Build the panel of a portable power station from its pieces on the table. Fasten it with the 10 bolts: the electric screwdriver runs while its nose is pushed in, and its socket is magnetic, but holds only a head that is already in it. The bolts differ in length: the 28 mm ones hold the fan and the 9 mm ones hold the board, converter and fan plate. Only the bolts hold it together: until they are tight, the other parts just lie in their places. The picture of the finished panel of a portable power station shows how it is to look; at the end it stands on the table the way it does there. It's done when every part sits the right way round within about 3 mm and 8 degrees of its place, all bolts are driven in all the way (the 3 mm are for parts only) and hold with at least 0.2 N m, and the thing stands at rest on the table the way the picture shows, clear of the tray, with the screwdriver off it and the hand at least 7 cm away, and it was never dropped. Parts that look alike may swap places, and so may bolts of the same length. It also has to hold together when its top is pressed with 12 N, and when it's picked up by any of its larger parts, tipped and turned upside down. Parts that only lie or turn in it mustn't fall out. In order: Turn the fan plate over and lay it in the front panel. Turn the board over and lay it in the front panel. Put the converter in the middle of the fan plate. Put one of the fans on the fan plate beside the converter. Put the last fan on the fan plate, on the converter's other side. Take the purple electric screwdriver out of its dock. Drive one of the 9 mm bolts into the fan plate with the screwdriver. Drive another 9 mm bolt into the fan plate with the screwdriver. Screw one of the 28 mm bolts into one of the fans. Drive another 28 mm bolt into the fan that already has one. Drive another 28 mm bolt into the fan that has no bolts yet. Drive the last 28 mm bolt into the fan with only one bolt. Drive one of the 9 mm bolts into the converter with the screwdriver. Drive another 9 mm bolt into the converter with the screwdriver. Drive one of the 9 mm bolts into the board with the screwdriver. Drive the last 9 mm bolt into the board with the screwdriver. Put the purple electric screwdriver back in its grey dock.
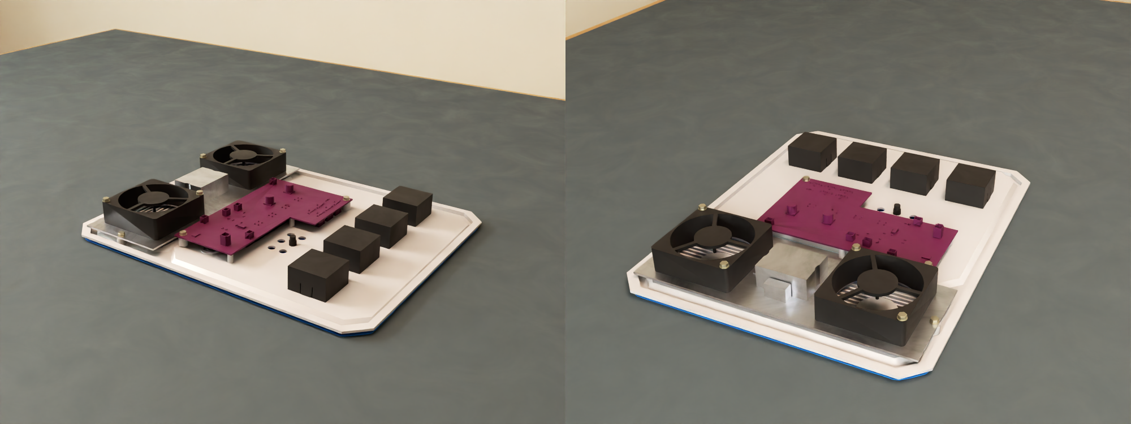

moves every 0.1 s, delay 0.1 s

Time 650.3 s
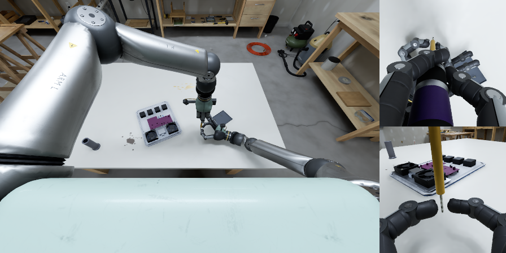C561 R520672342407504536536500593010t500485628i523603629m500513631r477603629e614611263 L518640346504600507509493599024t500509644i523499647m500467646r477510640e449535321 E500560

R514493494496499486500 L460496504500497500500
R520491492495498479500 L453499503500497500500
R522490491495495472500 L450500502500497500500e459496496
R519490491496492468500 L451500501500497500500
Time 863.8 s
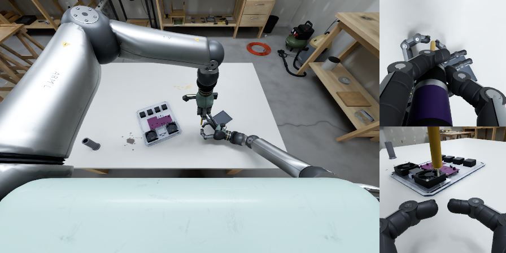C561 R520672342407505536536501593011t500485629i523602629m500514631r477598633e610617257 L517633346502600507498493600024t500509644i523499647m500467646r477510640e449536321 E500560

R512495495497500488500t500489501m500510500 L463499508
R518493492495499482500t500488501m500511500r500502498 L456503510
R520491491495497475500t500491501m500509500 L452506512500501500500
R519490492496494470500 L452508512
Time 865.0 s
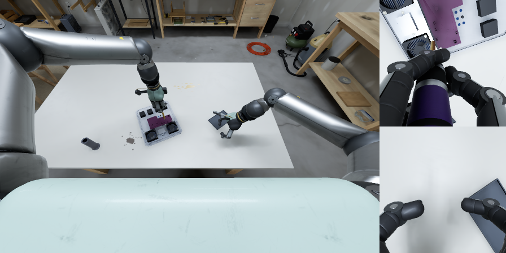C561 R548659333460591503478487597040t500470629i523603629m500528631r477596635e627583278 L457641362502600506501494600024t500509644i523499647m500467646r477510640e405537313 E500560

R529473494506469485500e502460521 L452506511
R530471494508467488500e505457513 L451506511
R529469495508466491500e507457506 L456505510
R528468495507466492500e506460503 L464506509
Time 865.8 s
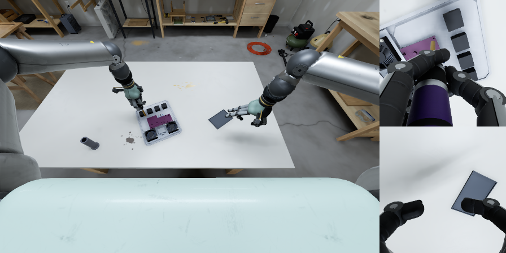C561 R576633329490599499405490529040t500470629i523603629m500528631r477596635e634548279 L430647370503600506502494600024t500509644i523499647m500467646r477510640e395540308 E500560

R527472496503469493500e501468494 L501499498
R523477497501474494500e499474496
R516480499500481495500
R510486500500488497500e498486500
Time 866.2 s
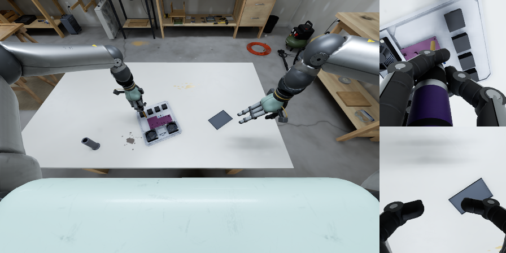C561 R586624328498600499401498490040t500470629i523603629m500528631r477596635e635538276 L430649370503600506502494600024t500509644i523499647m500467646r477510640e395541309 E500560

R505494498500494498500
hold
hold
hold
hold
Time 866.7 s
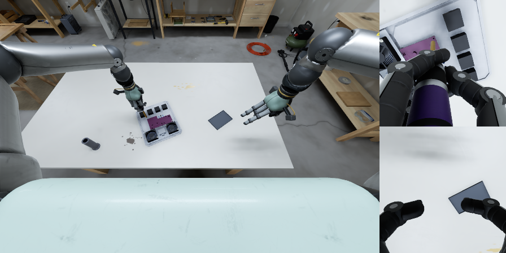C561 R587622328500600499401500484040t500470629i523603629m500528631r477596635e635536275 L430649370503600506502494600024t500509644i523499647m500467646r477510640e395541308 E500560

hold
hold
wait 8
L500499499
L500504499
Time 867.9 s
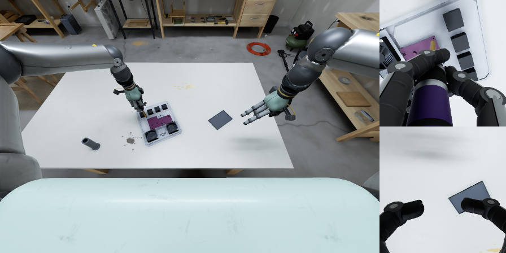C561 R587622328500600499401500485040t500470629i523603629m500528631r477596635e635536275 L430649370503600506502494600024t500509644i523499647m500467646r477510640e395541308 E500560

L500509498
L499510498
L499508499
L499504499
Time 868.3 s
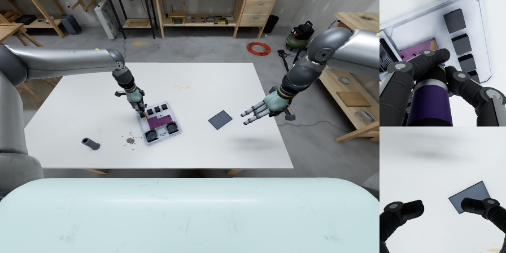C561 R587622328500600499401500485040t500470629i523603629m500528631r477596635e635536275 L430653370503600506502494600024t500509644i523499647m500467646r477510640e396544309 E500560

L499501499
L499499498
L500498497
L501498497
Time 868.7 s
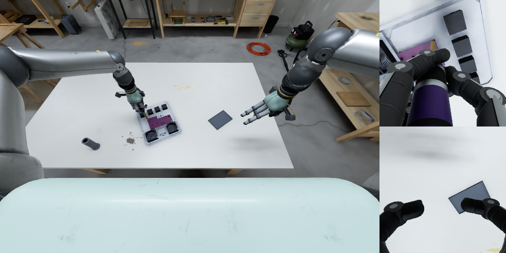C561 R587622328500600499401500485040t500470629i523603629m500528631r477596635e635536275 L430654370503600506502494600024t500509644i523499647m500467646r477510640e395544309 E500560

L502498499
L501498501
L500498502
L498498500
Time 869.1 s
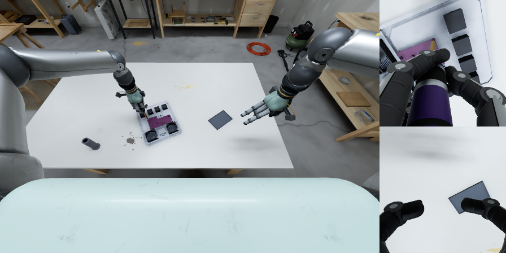C561 R587622328500600499401500485040t500470629i523603629m500528631r477596635e635536275 L430654371503600506502494600024t500509644i523499647m500467646r477510640e396544309 E500560

L497499498
L499499496
L501499496
L502498498
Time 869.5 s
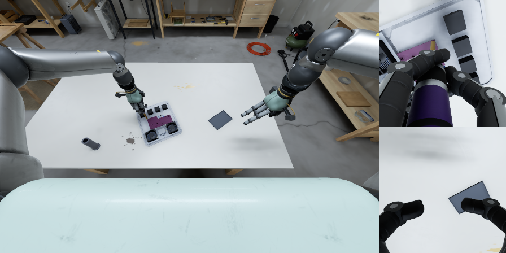C561 R587622328500600499401500485040t500470629i523603629m500528631r477596635e635536275 L430654370503600506502494600024t500509644i523499647m500467646r477510640e395544309 E500560

L502498500
L500499501
L497499501
L497499498
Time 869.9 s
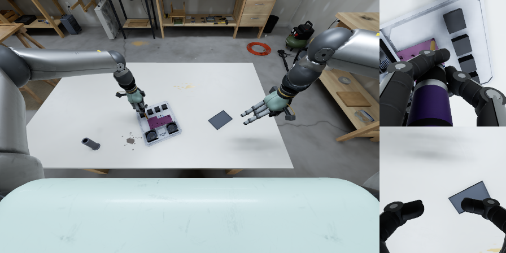C561 R587622328500600499401500485040t500470629i523603629m500528631r477596635e635536275 L430654371503600506502494600024t500509644i523499647m500467646r477510640e396544309 E500560

L498499496
L499499497
L501500499
L501501500
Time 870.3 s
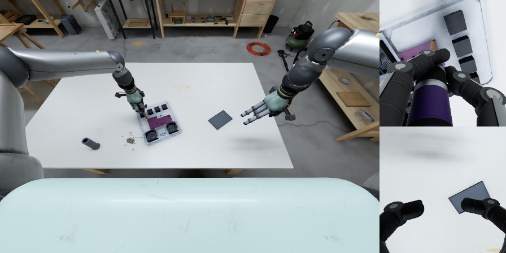C561 R587622328500600499401500485040t500470629i523603629m500528631r477596635e635536276 L430654370503600506502494600024t500509644i523499647m500467646r477510640e396544309 E500560

hold
hold
Lr500501499
hold
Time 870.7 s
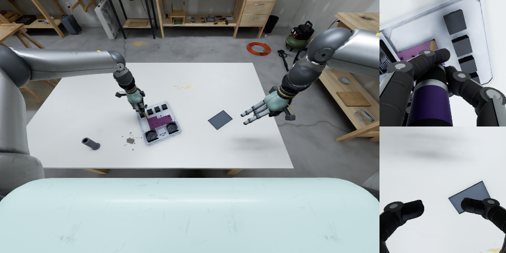C561 R587622328500600499401500485040t500470629i523603629m500528631r477596635e635536276 L430654371503600506502494600024t500509644i523499647m500467646r477511639e396545310 E500560

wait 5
L500500498
L499498498
L499497498t500482491
R500499499 L499497498
hold
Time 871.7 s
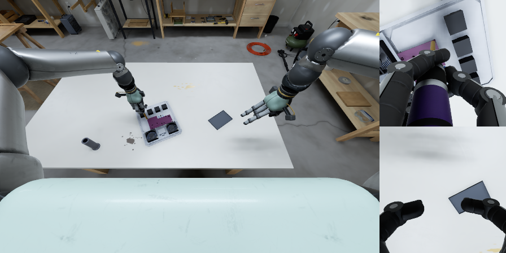C561 R587622328500600499401500485040t500470629i523603629m500528631r477596635e635536275 L430654370503600506502494600024t500509644i523499647m500467646r477510639e395544309 E500560

L501497500
hold
L499499499
Lr500500501
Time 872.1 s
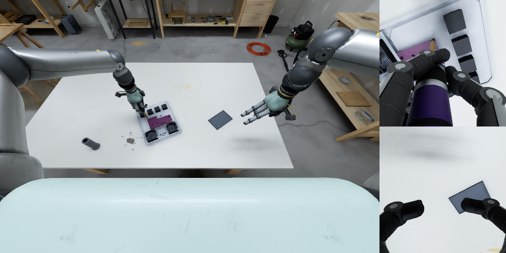C561 R587622328500600499401500485040t500470629i523603629m500528631r477596635e635536275 L430654370503600506502494600024t500509644i523499647m500467646r477510639e395544309 E500560

L500499497
L501498498
L500499500r500501499
L499499500
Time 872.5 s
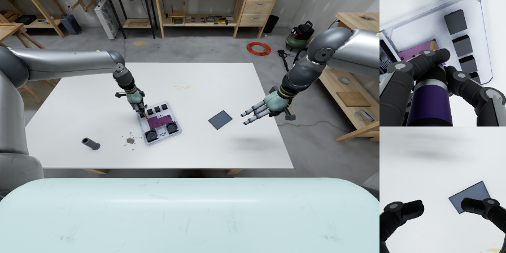C561 R587622328500600499401500485040t500470629i523603629m500528631r477596635e635536275 L430654370503600506502494600024t500509644i523499647m500467646r477510641e395544309 E500560

L499499497
hold
L501499500
L500499501
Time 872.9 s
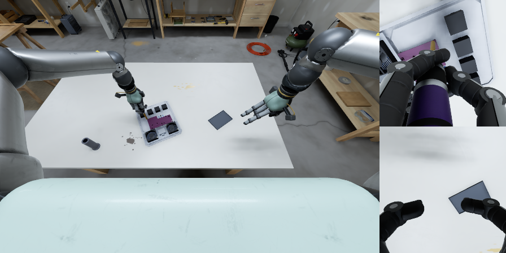C561 R587622328500600499401500485040t500470629i523603629m500528631r477596635e635536276 L430654370503600506502494600024t500508644i523499647m500467646r477510640e395544309 E500560

L498499499
L498499498
L501500498
L502500499
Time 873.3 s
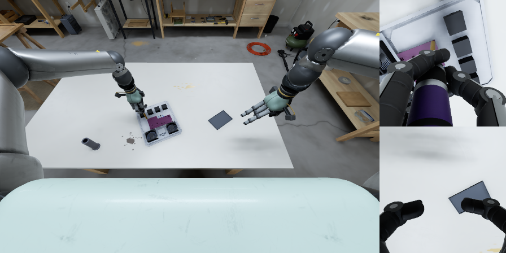C561 R587622328500600499401500485040t500470629i523603629m500528631r477596635e635536276 L430654370503600506502494600024t500508644i523499647m500467646r477510640e395545309 E500560

L499499500
L498499499
L500499497
L501500496
